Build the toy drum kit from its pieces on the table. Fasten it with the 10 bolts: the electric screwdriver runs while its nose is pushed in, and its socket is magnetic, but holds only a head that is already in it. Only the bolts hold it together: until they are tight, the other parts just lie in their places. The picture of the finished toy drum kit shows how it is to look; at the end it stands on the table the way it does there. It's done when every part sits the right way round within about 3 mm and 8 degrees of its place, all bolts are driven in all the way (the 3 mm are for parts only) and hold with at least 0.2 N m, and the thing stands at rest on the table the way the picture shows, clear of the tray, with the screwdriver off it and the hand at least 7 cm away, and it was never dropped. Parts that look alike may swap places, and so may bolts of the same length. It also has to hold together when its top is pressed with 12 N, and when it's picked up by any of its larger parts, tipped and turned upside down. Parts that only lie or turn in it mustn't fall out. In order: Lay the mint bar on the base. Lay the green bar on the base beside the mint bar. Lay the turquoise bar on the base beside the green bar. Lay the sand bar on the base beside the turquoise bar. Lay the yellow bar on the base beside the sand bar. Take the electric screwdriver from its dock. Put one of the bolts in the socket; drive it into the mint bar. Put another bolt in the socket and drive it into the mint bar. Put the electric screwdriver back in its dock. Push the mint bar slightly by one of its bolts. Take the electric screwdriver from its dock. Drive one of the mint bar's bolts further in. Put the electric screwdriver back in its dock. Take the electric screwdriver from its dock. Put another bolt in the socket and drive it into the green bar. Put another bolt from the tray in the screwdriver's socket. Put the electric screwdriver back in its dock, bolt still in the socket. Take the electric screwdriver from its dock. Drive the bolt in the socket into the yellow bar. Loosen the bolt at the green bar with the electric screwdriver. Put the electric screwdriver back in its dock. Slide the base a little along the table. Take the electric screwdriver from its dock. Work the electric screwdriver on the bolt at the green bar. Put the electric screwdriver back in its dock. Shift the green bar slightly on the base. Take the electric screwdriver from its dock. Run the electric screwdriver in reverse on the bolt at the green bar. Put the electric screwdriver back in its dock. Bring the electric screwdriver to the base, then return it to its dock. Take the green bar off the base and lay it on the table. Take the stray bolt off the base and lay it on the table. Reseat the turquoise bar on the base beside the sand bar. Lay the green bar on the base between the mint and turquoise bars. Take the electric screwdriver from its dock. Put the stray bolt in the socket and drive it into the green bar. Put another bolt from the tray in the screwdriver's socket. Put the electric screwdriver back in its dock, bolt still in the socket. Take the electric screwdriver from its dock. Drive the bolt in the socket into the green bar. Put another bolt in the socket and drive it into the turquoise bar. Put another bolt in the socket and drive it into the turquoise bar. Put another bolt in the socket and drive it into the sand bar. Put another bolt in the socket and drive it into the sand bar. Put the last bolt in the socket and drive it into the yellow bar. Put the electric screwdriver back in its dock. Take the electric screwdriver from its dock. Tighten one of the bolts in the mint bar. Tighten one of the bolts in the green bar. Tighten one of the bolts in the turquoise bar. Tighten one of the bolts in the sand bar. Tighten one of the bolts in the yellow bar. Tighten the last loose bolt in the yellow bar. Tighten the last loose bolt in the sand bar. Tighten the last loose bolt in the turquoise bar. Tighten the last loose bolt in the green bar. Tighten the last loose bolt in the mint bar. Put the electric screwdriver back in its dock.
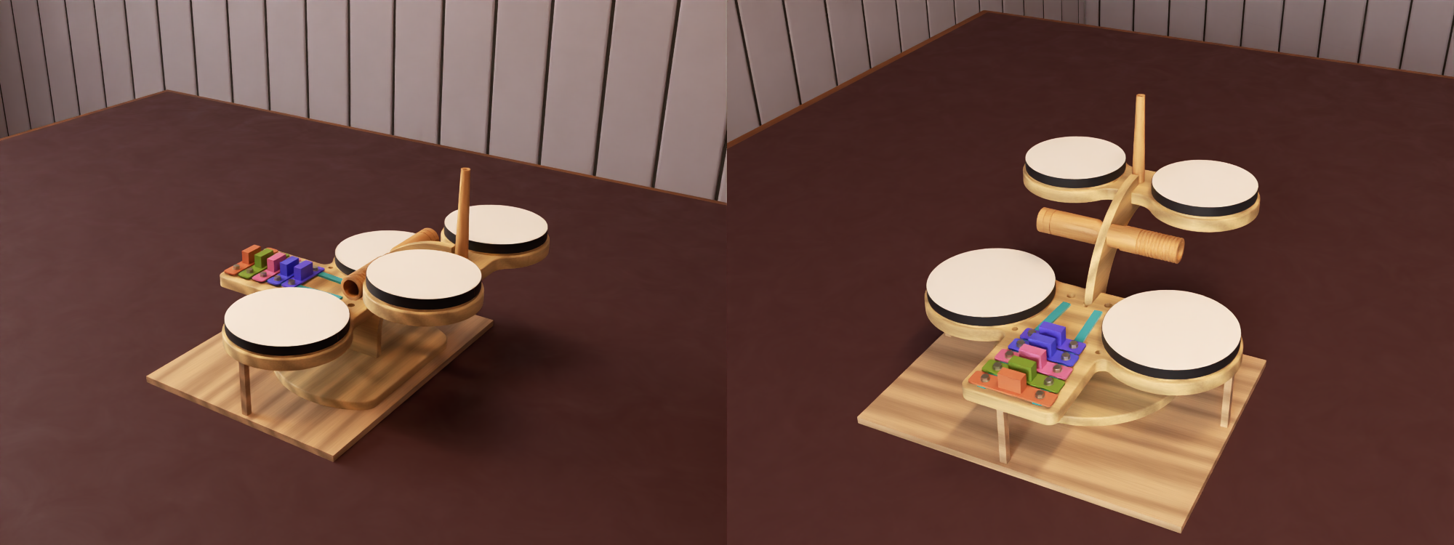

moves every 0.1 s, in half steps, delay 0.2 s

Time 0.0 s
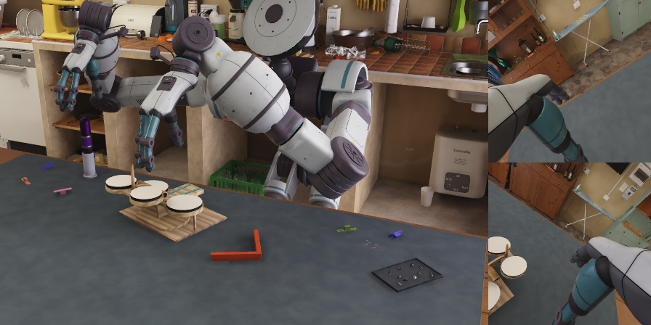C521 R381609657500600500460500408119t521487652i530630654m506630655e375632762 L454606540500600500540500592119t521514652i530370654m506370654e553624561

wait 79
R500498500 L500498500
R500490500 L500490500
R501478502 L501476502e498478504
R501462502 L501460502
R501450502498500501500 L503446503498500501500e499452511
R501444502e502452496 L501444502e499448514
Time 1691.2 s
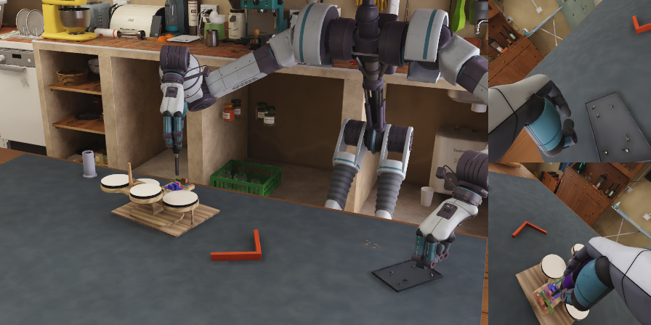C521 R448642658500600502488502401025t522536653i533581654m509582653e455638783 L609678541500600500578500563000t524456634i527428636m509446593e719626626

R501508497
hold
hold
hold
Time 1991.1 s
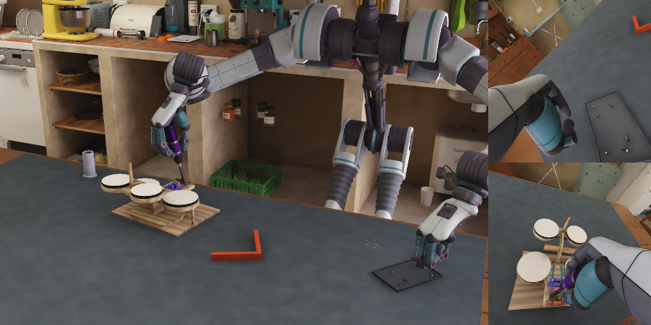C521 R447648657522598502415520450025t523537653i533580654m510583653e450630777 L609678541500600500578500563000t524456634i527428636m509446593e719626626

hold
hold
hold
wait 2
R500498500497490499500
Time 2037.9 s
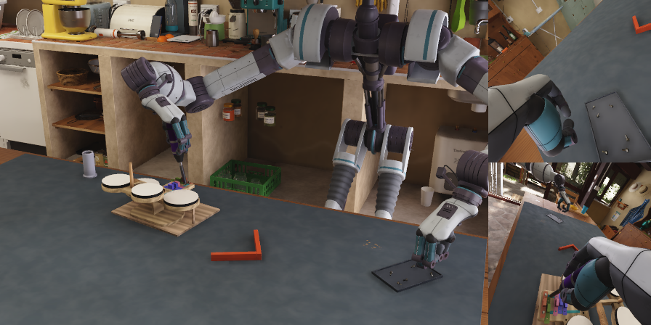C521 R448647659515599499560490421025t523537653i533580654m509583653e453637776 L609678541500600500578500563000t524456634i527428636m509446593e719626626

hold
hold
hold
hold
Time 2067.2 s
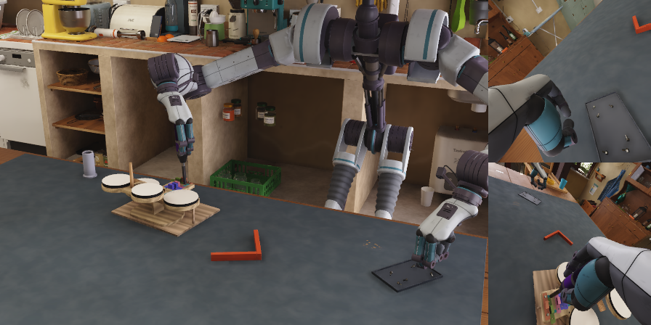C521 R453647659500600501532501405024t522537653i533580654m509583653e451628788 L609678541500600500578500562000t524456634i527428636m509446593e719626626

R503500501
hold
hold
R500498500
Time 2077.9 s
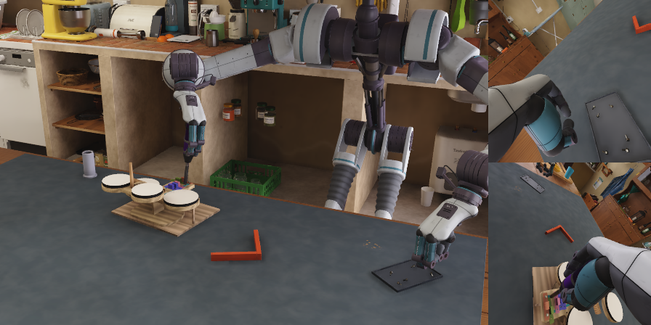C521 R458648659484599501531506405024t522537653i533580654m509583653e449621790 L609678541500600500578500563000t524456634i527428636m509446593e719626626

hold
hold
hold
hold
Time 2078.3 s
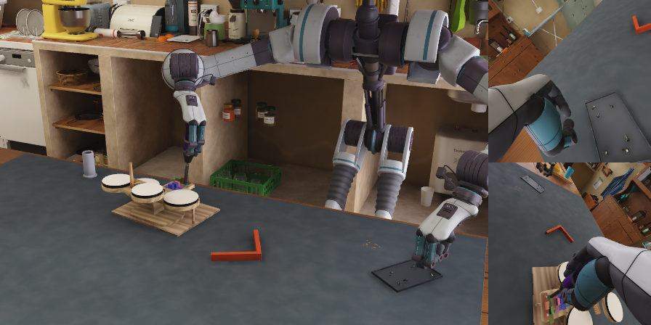C521 R458648659484599501531506405024t522537653i533580654m509583653e448620790 L609678541500600500578500562000t524456634i527428636m509446593e719626626

hold
hold
hold
hold
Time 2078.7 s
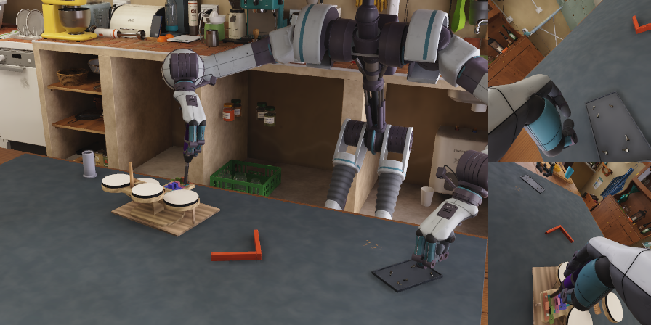C521 R458648659484599501531506405024t522537653i533580654m509583653e448620790 L609678541500600500578500562000t524456634i527428636m509446593e719626626

hold
hold
hold
hold
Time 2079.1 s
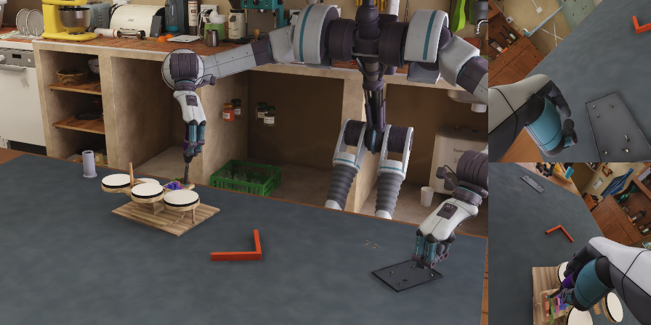C521 R458648659484599501531506405024t522537653i533580654m509583653e448620790 L609678541500600500578500563000t524456634i527428636m509446593e719626626

hold
R503500501501500502500
R506500501500500504500
R507502500500500504500
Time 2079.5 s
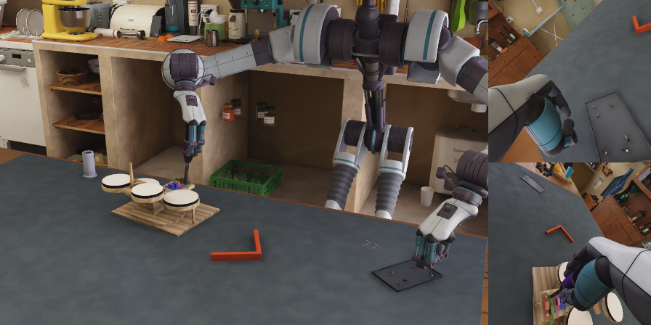C521 R458648659483599501531506405024t522537653i533580654m509583653e448620790 L609678541500600500578500563000t524456634i527428636m509446593e719626626

R507500500500500504500
R506500499500500504500
R504502500499500506500
R506502501499500506500
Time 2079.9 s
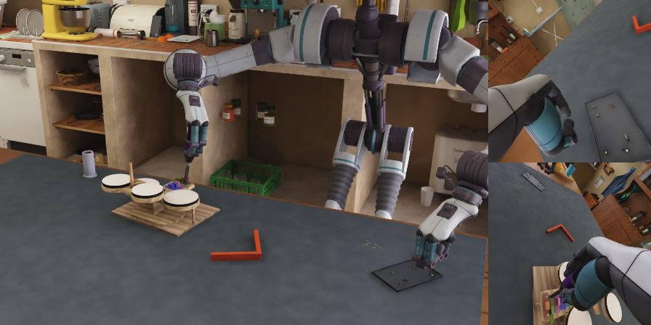C521 R459648659480598501531507405024t522537653i533580654m509583653e448620790 L609678541500600500578500562000t524456634i527428636m509446593e719626626

R506500501500500504500
hold
hold
R500500500
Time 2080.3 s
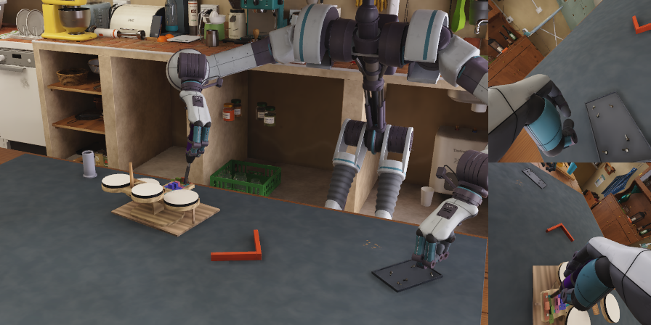C521 R460648659477597501531508405024t522537653i533580654m509583653e448620790 L609678541500600500578500563000t524456634i527428636m509446593e719626626

hold
Rt500526491
hold
hold
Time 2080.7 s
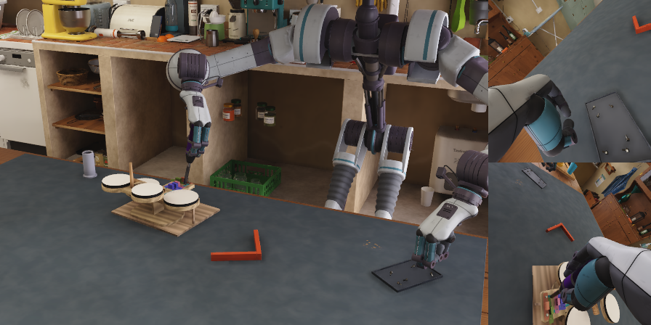C521 R460648659477597501531508405024t522537653i533580654m509583653e448620790 L609678541500600500578500562000t524456634i527428636m509446593e719626626

hold
Re498488504
hold
hold
hold
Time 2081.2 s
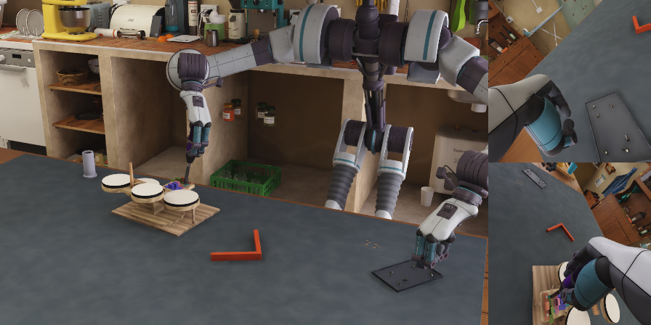C521 R460648659477597501531508405025t522537653i533580654m509583653e448619790 L609678540500600500578500563000t524456634i527428636m509446593e719626626

hold
hold
hold
hold
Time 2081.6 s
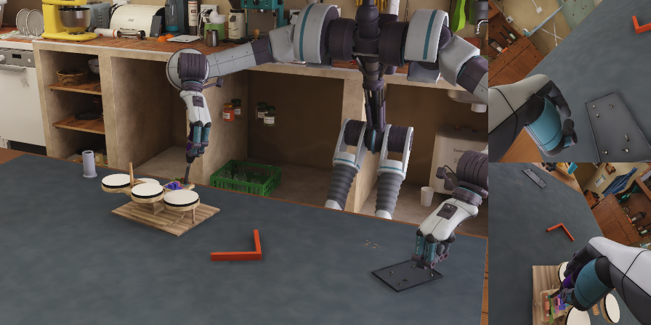C521 R460648659477597501531508405024t522537653i533580654m509583653e448619790 L609678541500600500578500562000t524456634i527428636m509446593e719626626

hold
hold
hold
hold
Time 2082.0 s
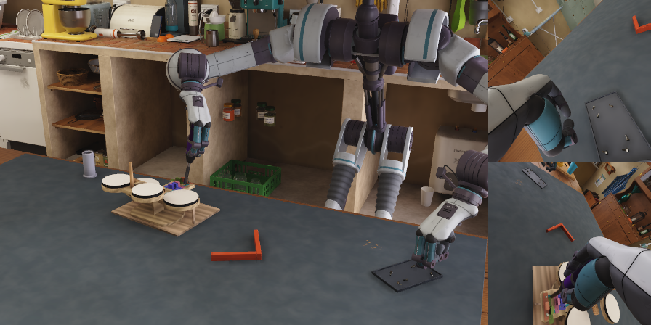C521 R460648659477597501531508405024t522537653i533580654m509583653e448619790 L609678541500600500578500562000t524456634i527428636m509446593e719626626

hold
hold
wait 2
R503502501499500503500
R506502501500500504500
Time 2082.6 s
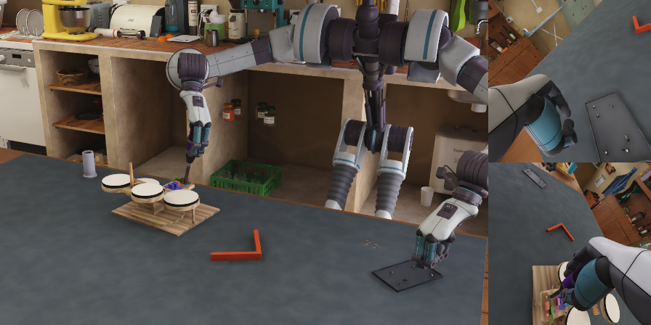C521 R460648659477597501531508405024t522537653i533580654m509583653e448619790 L609678541500600500578500563000t524456634i527428636m509446593e719626626

R507502500501500506500
R506502499500500504500
R504502500500500504500
R506502501500500504500
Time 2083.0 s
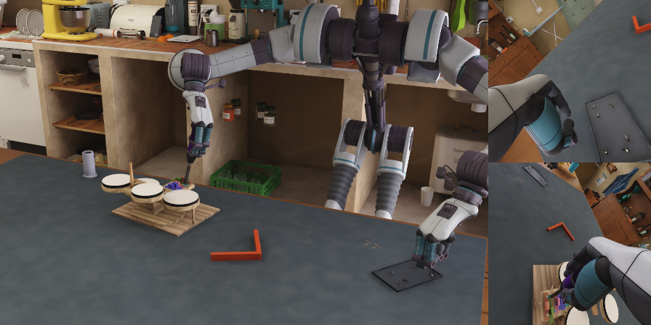C521 R461648659473596501530510405024t522537653i533580654m509583653e448619790 L609678541500600500578500563000t524456634i527428636m509446593e719626626

R506502501499500506500
hold
hold
hold
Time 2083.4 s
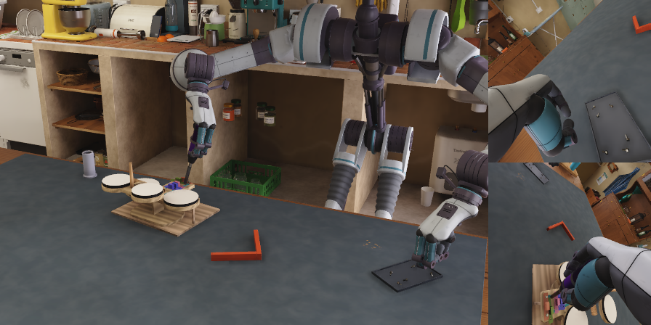C521 R462648659471596501530510405024t522537653i533580654m509583653e448619790 L609678541500600500578500562000t524456634i527428636m509446593e719626626

R500500500
hold
hold
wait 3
Re497494499
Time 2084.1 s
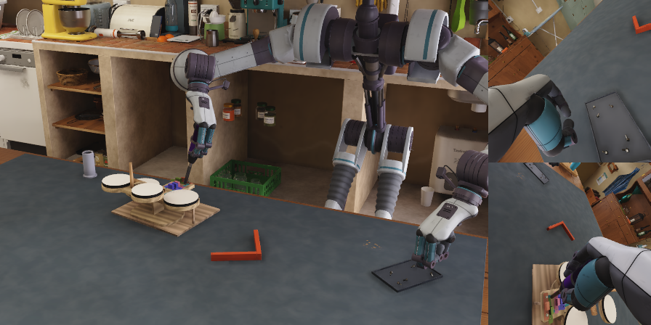C521 R462649659471596501530510405025t522537653i533580654m509583653e448619790 L609678541500600500578500562000t524456634i527428636m509446593e719626626

hold
hold
hold
hold
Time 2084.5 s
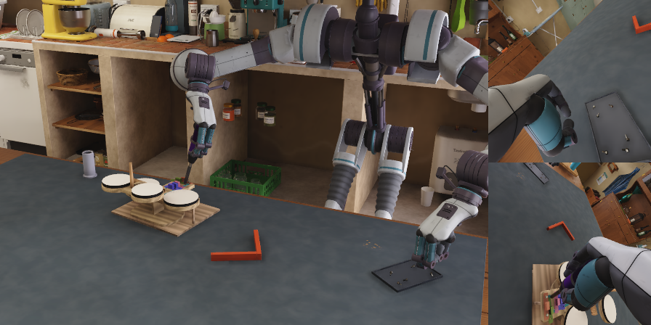C521 R462649659471596501530510405025t522537653i533580654m509583653e448619790 L609678541500600500578500562000t524456634i527428636m509446593e719626626

hold
hold
hold
hold
hold
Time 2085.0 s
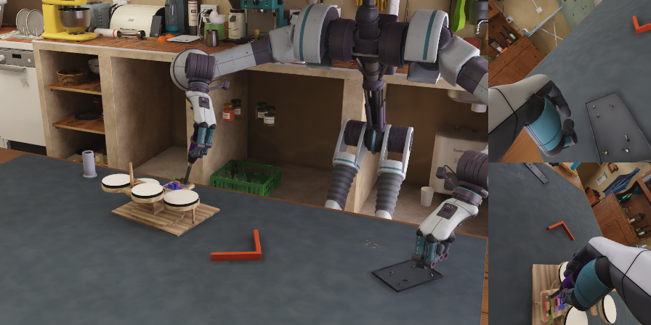C521 R462649659471596501530510405025t522537653i533580654m509583653e448619790 L609678541500600500578500563000t524456634i527428636m509446593e719626626

hold
hold
hold
hold
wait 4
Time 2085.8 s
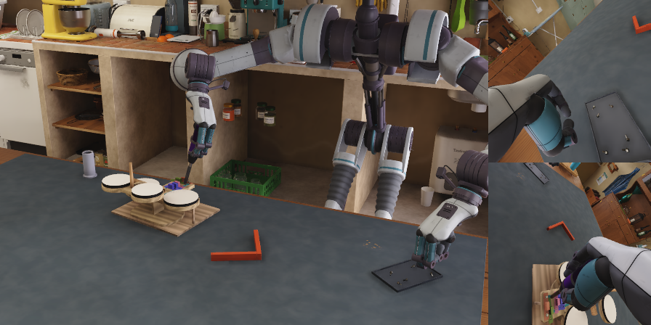C521 R462649659471596501530510405025t522537653i533580654m509583653e448619790 L609678541500600500578500562000t524456634i527428636m509446593e719626626

hold
hold
hold
hold
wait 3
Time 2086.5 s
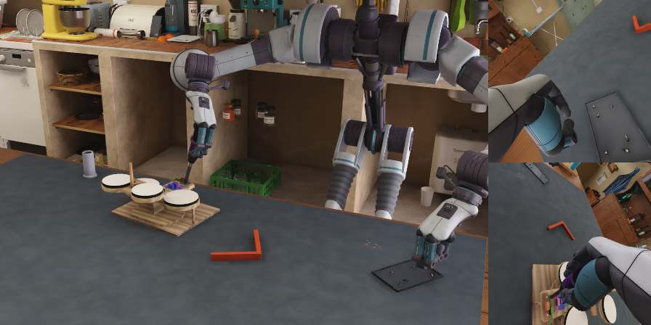C521 R462649659471596501530510405025t522537653i533580654m509583653e448619790 L609678541500600500578500562000t524456634i527428636m509446593e719626626

hold
hold
hold
hold
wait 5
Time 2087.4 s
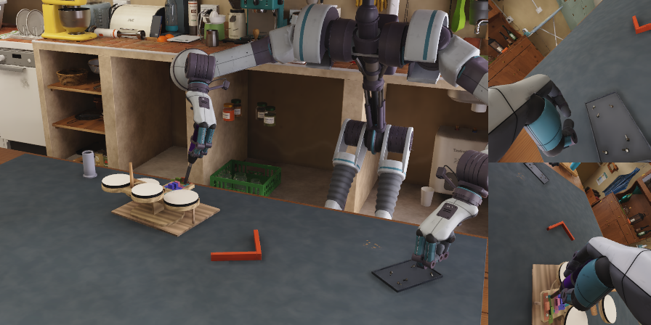C521 R462649659471596501530510405025t522537653i533580654m509583653e448619790 L609678541500600500578500562000t524456634i527428636m509446593e719626626

hold
hold
hold
hold
